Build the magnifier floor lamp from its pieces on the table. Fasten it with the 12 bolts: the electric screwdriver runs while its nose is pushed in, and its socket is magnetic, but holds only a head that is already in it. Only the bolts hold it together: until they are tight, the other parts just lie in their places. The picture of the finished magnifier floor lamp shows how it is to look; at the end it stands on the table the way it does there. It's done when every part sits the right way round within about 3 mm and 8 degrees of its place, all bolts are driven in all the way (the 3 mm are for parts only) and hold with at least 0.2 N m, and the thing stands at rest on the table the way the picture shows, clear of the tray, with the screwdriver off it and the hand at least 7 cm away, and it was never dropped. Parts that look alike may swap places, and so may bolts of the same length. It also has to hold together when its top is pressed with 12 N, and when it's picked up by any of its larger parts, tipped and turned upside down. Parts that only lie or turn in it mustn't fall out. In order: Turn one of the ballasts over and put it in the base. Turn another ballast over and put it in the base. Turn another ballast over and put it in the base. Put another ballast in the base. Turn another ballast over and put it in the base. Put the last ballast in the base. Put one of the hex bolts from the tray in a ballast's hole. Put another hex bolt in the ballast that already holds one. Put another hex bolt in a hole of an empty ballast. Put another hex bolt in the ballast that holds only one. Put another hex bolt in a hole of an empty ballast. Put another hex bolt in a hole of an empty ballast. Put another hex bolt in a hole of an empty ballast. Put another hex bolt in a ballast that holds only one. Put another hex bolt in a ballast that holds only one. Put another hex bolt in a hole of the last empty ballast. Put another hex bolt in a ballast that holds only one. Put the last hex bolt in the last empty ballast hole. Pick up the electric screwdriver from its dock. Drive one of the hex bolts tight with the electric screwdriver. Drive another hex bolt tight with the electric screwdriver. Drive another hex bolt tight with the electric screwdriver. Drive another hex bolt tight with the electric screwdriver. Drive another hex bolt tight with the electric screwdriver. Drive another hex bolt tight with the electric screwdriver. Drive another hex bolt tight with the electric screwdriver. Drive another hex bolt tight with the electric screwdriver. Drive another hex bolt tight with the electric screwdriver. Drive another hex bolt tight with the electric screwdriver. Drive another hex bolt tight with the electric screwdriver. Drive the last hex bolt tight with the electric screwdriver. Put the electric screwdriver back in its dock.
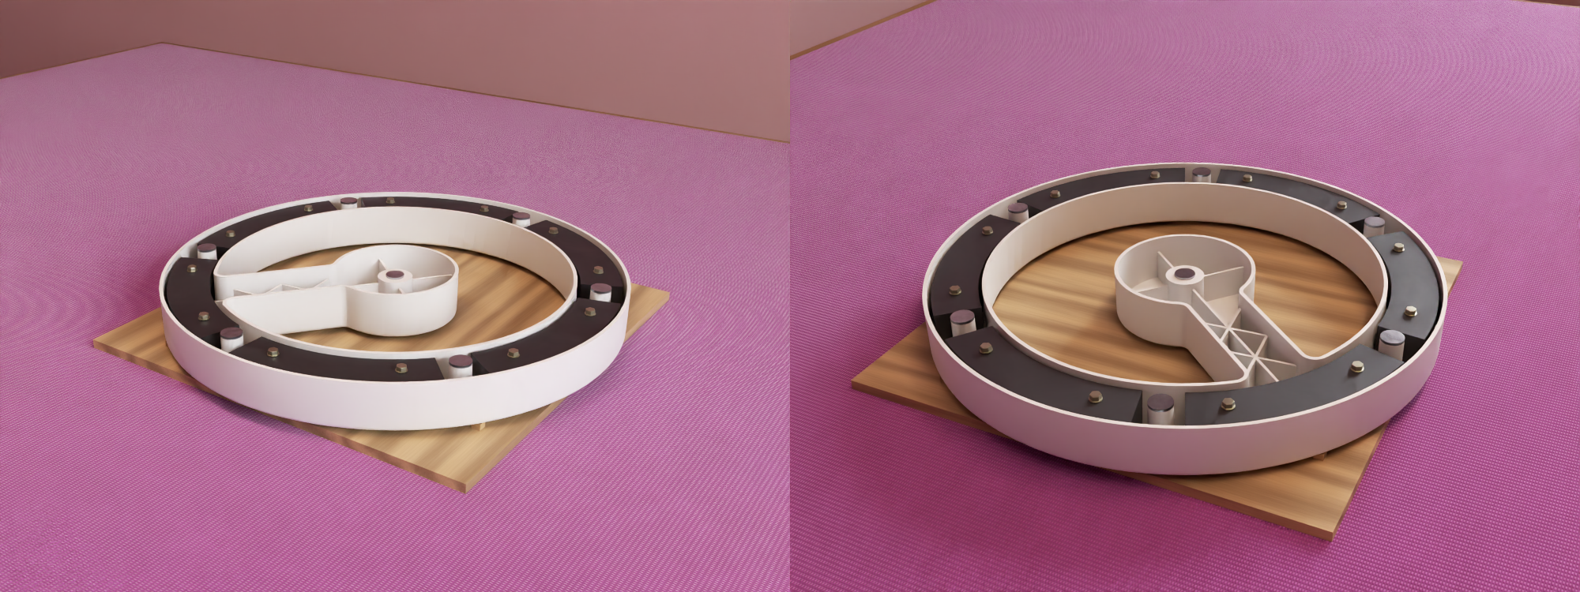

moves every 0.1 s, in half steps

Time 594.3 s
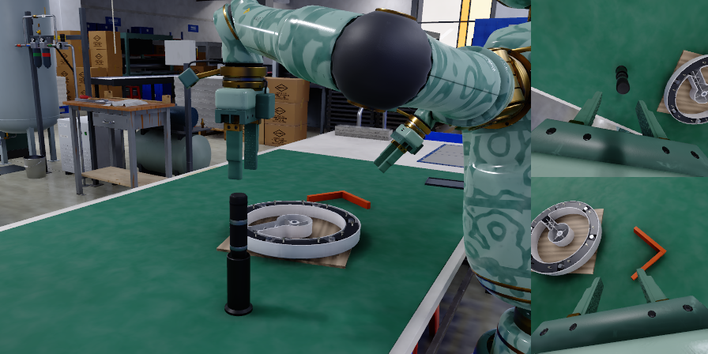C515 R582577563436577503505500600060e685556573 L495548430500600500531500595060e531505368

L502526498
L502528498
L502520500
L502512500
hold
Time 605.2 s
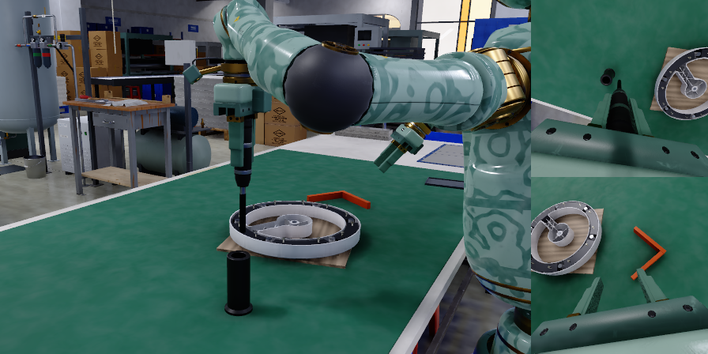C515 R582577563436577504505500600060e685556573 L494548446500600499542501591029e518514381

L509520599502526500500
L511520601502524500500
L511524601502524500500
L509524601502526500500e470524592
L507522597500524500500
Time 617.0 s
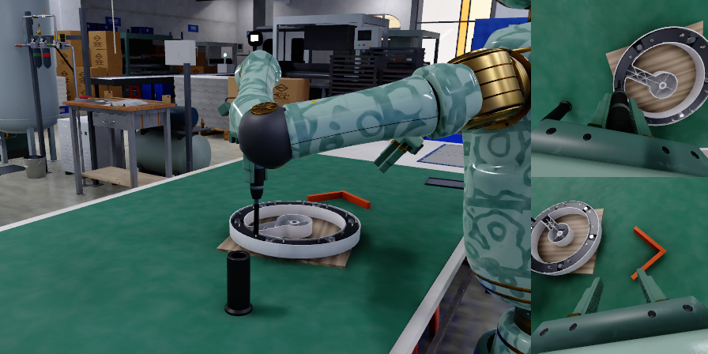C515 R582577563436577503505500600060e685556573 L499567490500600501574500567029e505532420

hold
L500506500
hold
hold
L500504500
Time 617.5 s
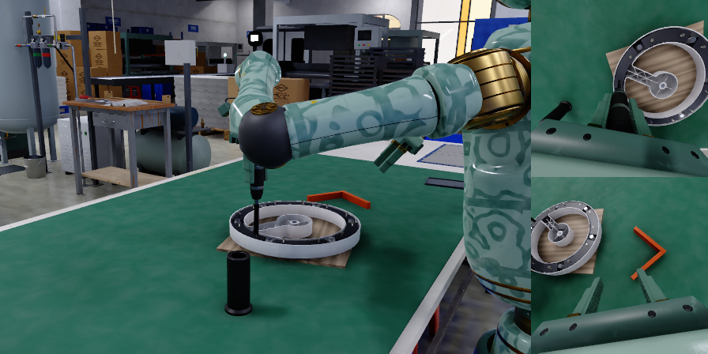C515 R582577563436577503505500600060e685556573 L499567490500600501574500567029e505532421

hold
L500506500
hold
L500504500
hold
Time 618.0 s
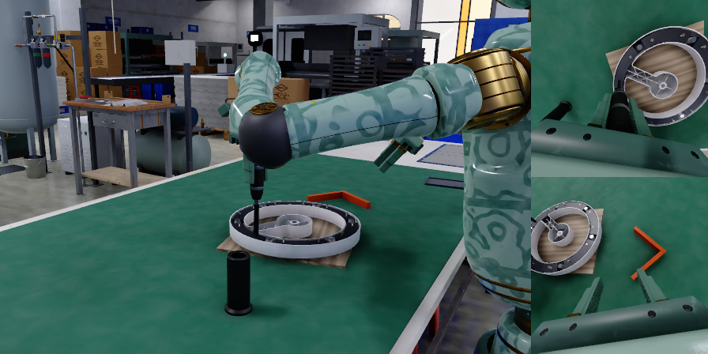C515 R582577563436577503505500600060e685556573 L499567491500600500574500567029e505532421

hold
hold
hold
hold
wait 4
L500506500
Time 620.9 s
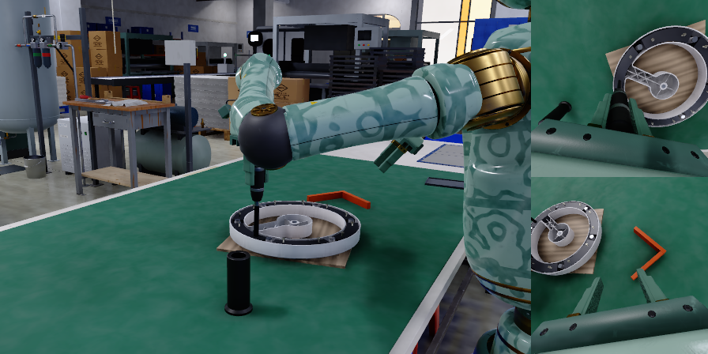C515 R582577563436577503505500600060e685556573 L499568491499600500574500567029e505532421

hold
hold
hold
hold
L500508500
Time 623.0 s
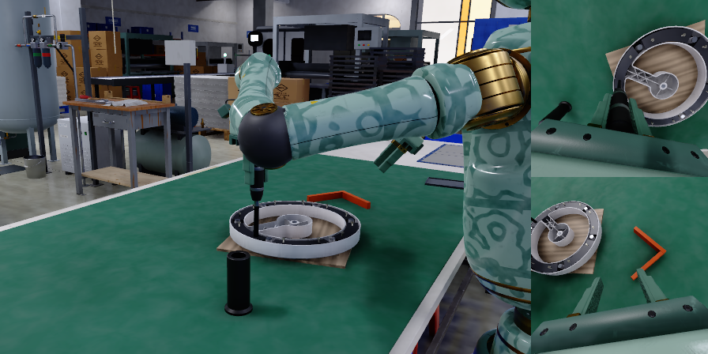C515 R582577563436577503505500600060e685556573 L499568491500600500574500567029e505532421

hold
hold
hold
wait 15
L502496500
L502488500
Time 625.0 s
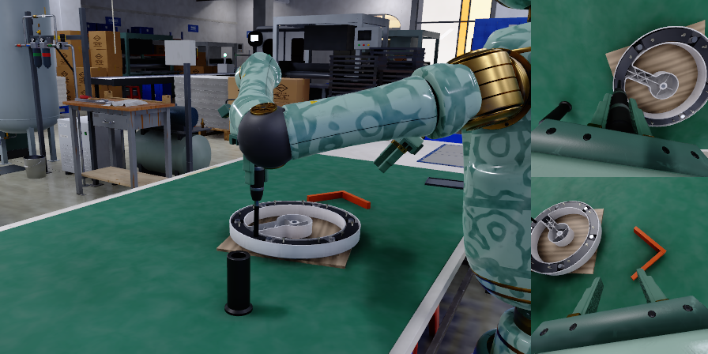C515 R582577563436577503505500600060e685556573 L499568491499600500574500567029e505532421

L500470500
L500450500
L488458521
L465478551
L456494564
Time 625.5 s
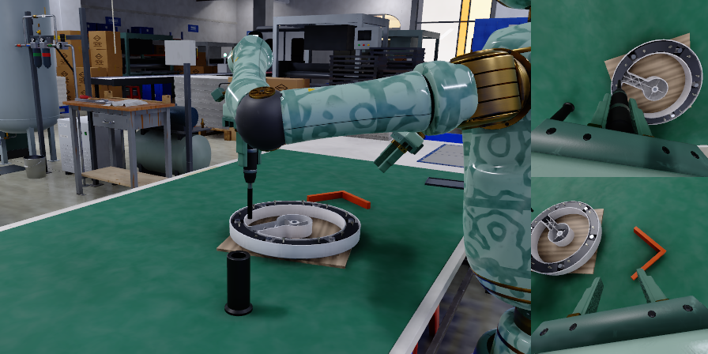C515 R582577563436577504505500600060e685556573 L495560496500600500574500567029e504527428

L461500559500500500500e506510569
L472498544
L483498529
L491498515
hold
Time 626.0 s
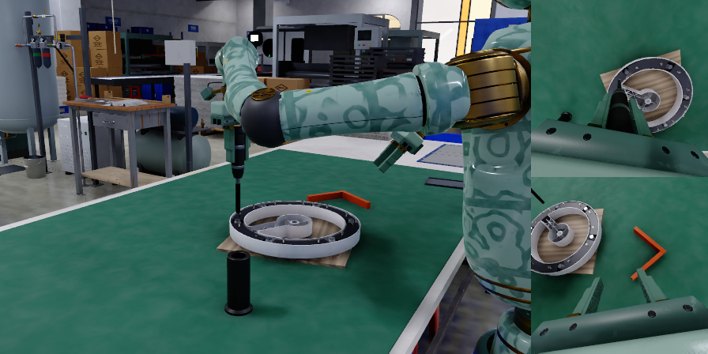C515 R582577563436577503505500600060e685556573 L488560507500600500574500567029e505528440

hold
L502498498
hold
hold
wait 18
L502506498
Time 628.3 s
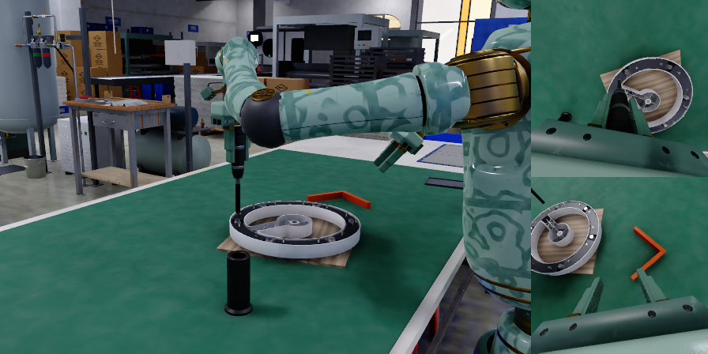C515 R582577563436577503505500600060e685556573 L488560507500600500574500567029e505528440

L504516498
L504520498
L504520498
L502512498
L500504498
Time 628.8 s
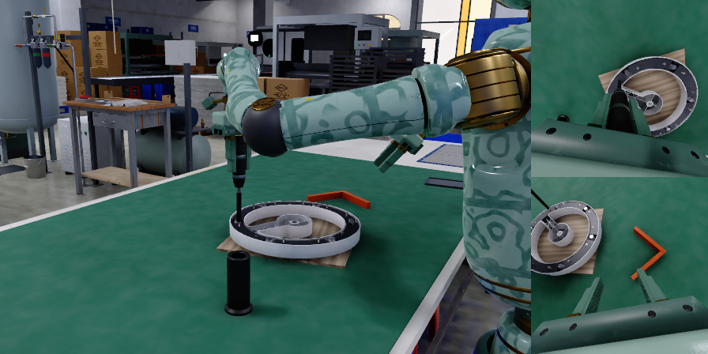C515 R582577563436577503505500600060e685556573 L489565507500600500574500567029e505532439

L502502498
L502502500
L502502500
L502504500
hold
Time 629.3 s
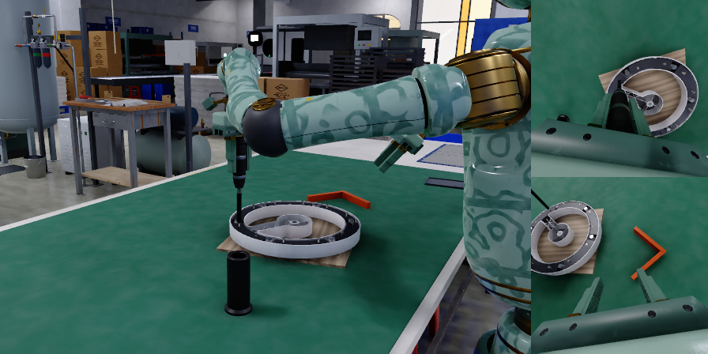C515 R582577563436577503505500600060e685556573 L489566507500600500574500567029e506532439

hold
L502504498
hold
hold
hold
hold
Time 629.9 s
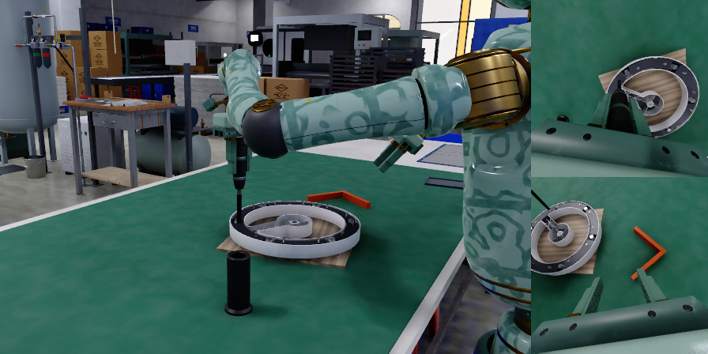C515 R582577563436577503505500600060e685556573 L489566507500600500574500567029e506532439

hold
hold
hold
hold
L502502500
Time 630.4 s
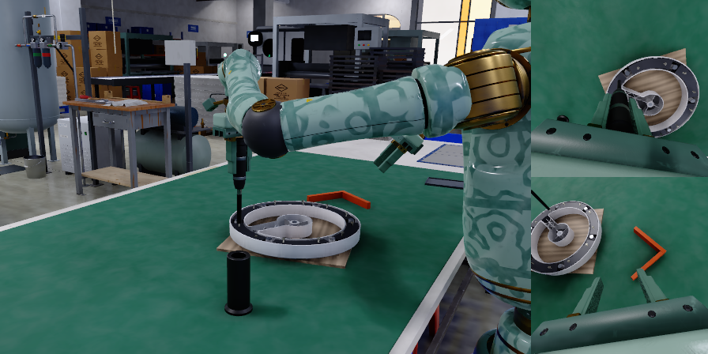C515 R582577563436577503505500600060e685556573 L489566507500600500574500567029e506532439

L500504500
L500506500
hold
hold
L500506500
hold
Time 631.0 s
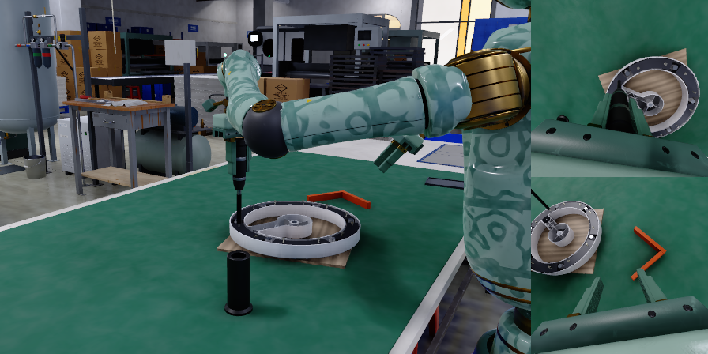C515 R582577563436577503505500600060e685556573 L489567507500600500574500567029e506532439

L500504498
L500504498
hold
hold
L500506498
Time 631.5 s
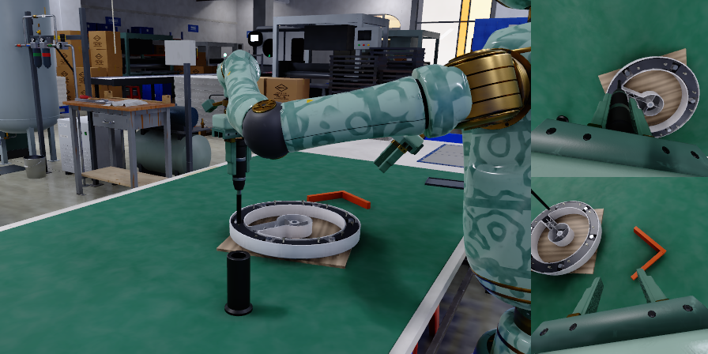C515 R582577563436577503505500600060e685556573 L489567506500600500574500567029e506533439

hold
hold
hold
L500506498
hold
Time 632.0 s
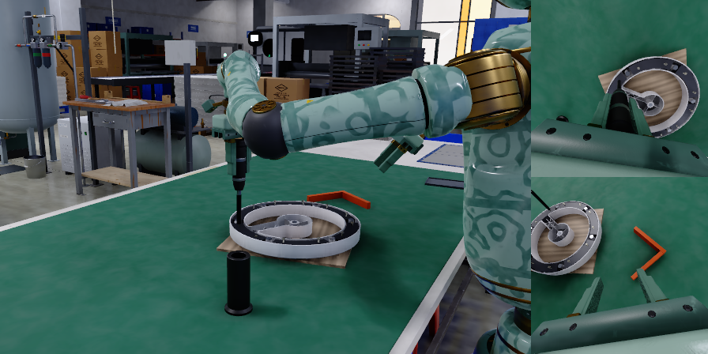C515 R582577563436577503505500600060e685556573 L489567506500600500574500567029e506533439

L500506500
hold
hold
hold
hold
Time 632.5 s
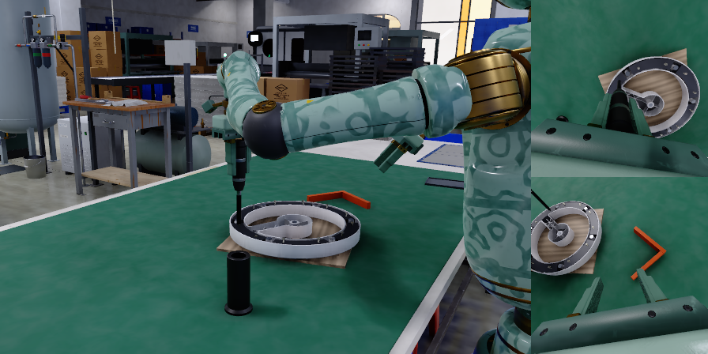C515 R582577563436577503505500600060e685556573 L489567506500600500574500567029e506533439

L500506500
hold
L500506500
L500506498
L500508498
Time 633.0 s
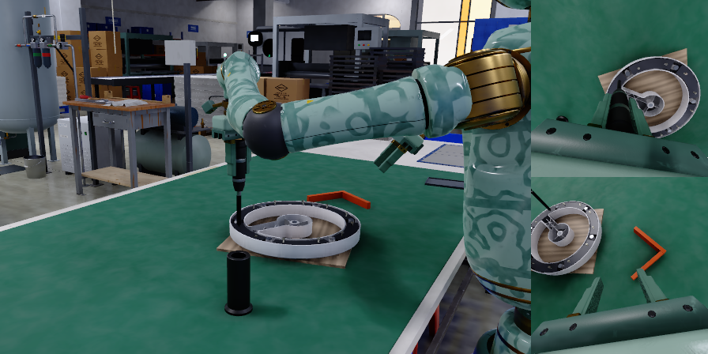C515 R582577563436577503505500600060e685556573 L489568506500600500574500567029e506533439

hold
hold
hold
hold
hold
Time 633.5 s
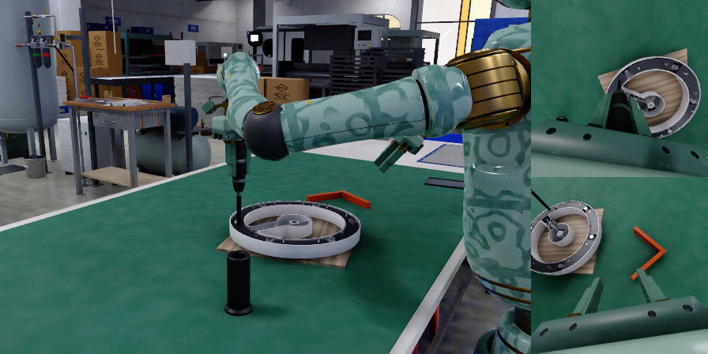C515 R582577563436577503505500600060e685556573 L489568506500600500574500567029e506533439

hold
hold
L500506500
hold
L500506500
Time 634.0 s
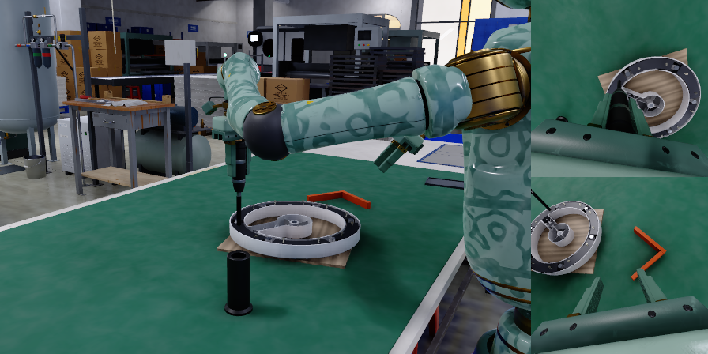C515 R582577563436577503505500600060e685556573 L489568506500600500574500567029e506533439

hold
L500508498
hold
hold
L500506500
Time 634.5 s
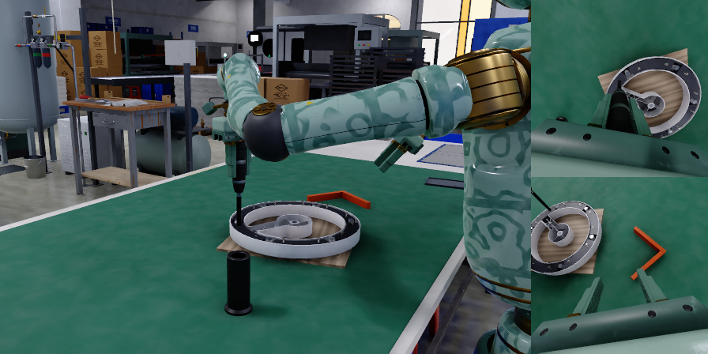C515 R582577563436577503505500600060e685556573 L489568506500600500574500567029e506534439

hold
hold
hold
hold
hold
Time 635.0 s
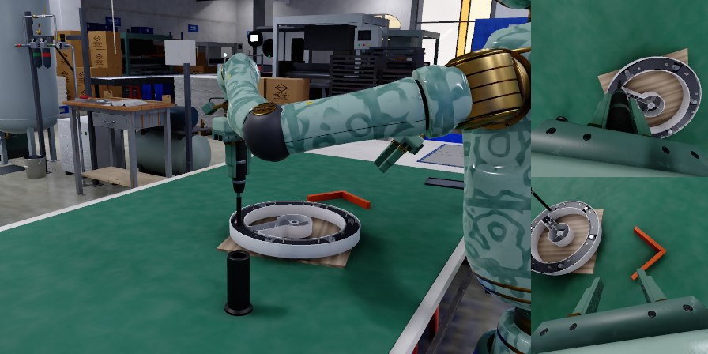C515 R582577563436577503505500600060e685556573 L489568506500600500574500567029e506534439

hold
hold
hold
hold
L500498500
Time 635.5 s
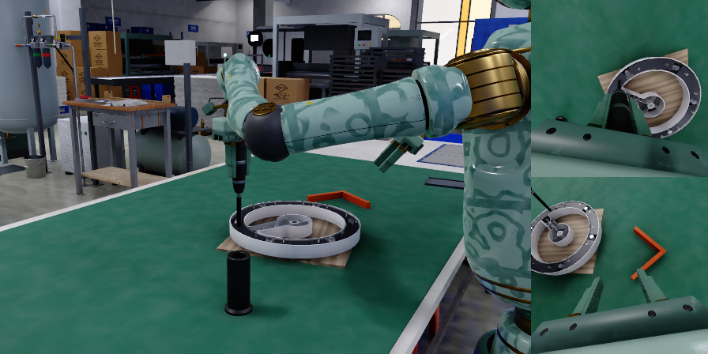C515 R582577563436577503505500600060e685556573 L489569506500600500574500567029e506534439

hold
hold
hold
hold
hold
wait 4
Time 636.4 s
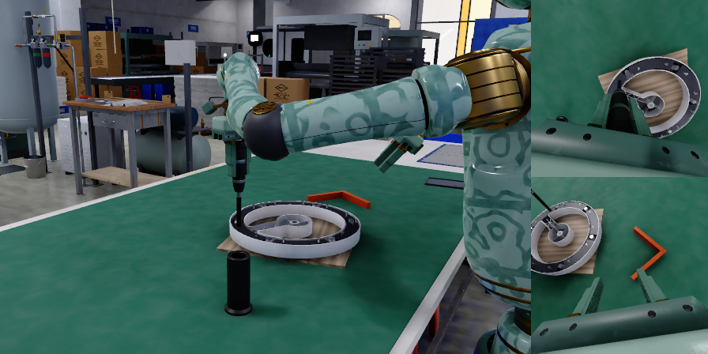C515 R582577563436577503505500600060e685556573 L489568507500600500574500567029e506533439

hold
hold
hold
hold
hold
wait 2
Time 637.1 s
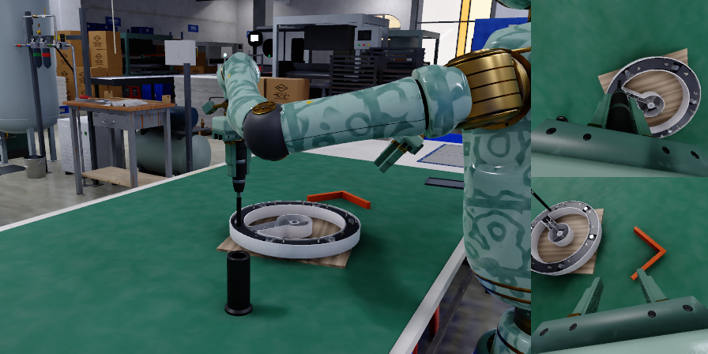C515 R582577563436577503505500600060e685556573 L489568507500600500574500567029e506533439

hold
hold
hold
hold
hold
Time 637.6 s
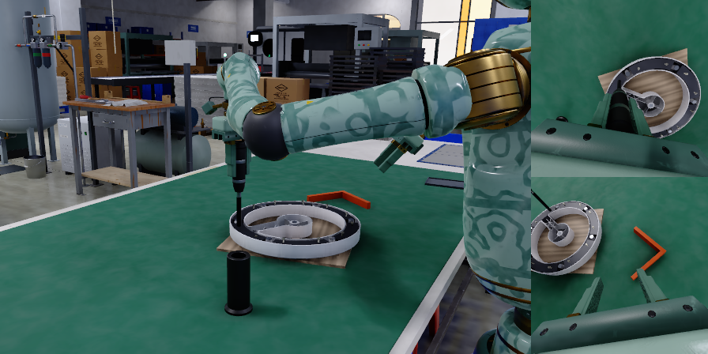C515 R582577563436577503505500600060e685556573 L489568507500600500574500567029e506533439

hold
hold
hold
hold
hold
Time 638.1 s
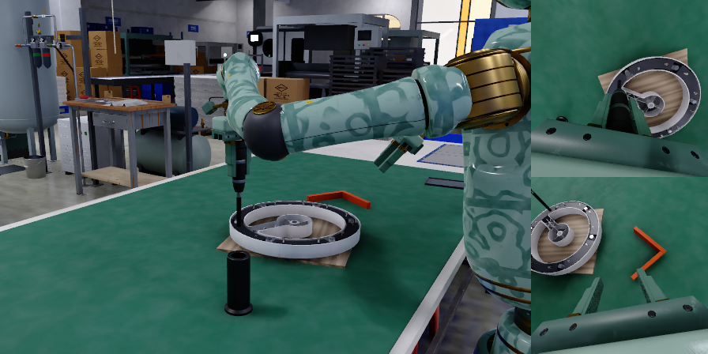C515 R582577563436577503505500600060e685556573 L489568507500600500574500567029e506533439

hold
hold
hold
hold
hold
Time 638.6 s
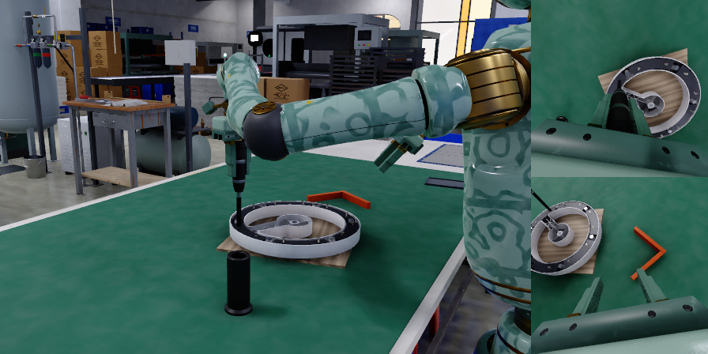C515 R582577563436577503505500600060e685556573 L489568507500600500574500567029e506533439

hold
hold
hold
hold
hold
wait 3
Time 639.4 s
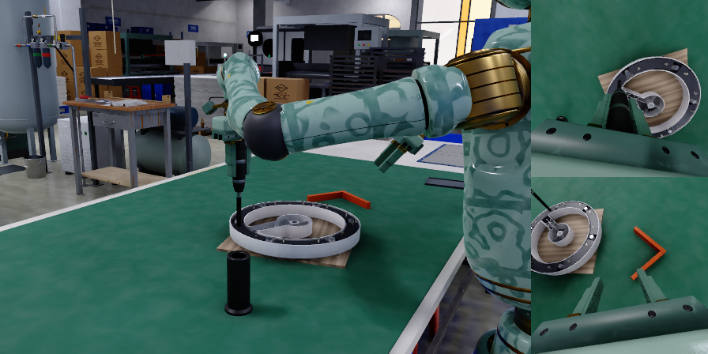C515 R582577563436577503505500600060e685556573 L489568507500600500574500567029e506533439

hold
hold
hold
hold
hold
hold
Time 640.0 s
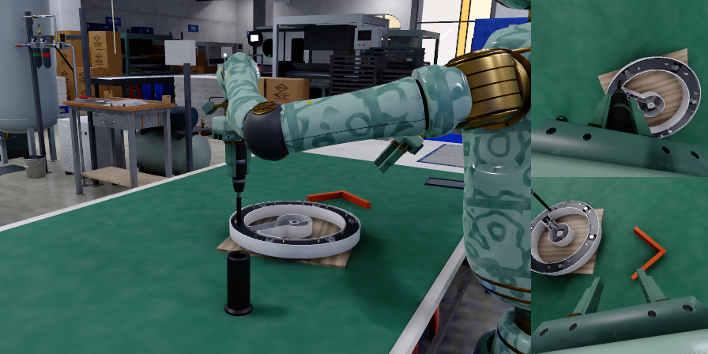C515 R582577563436577503505500600060e685556573 L489568507500600500574500567029e506533439

hold
hold
hold
hold
L500496498
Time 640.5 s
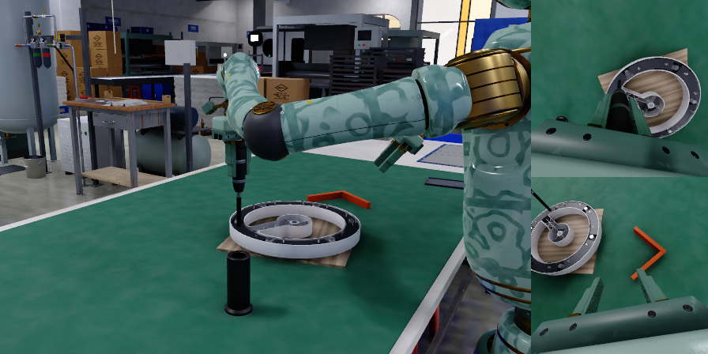C515 R582577563436577503505500600060e685556573 L489568507500600500574500567029e506533439

L500488500
L500470500
L502452500
L502456522
L497474552
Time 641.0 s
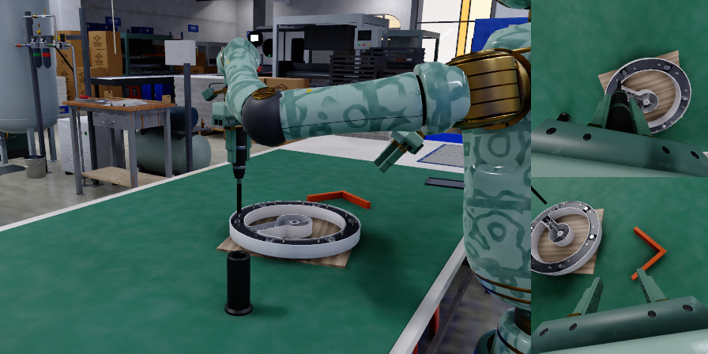C515 R582577563436577504505500600060e685556573 L489560510500600500574500567029e505528441

L496488566
L496498562
L498500544
L499498528
L499498514
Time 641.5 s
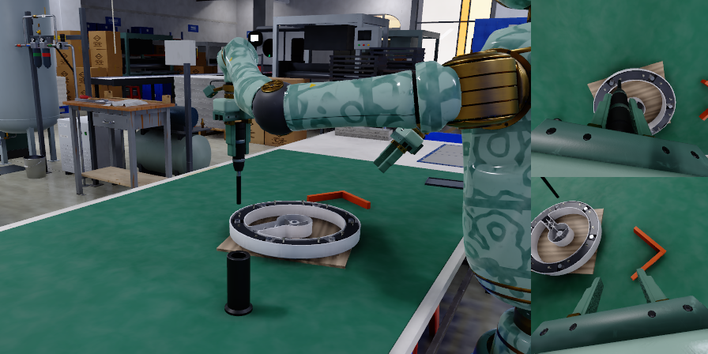C515 R582577563436577503505500600060e685556573 L488560523500600500574500567029e509526457

L499498506
hold
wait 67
L502498498
L502506496
L504516496
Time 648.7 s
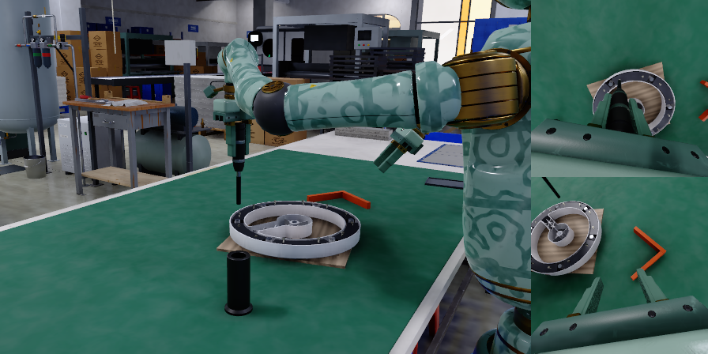C515 R582577563436577503505500600060e685556573 L488561523500600500574500567029e510526457

L504520498e502522498
L502520498
L502514498
L502506498
L502502498
